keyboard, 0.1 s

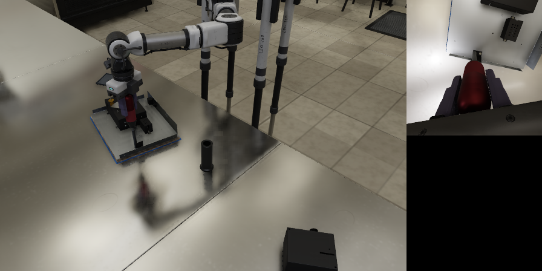R -245 667 932, 0 100 -1, 55 0 84, 36. Base. Camera 856, 0 64 77, 100 0 0

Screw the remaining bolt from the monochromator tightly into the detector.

> x35
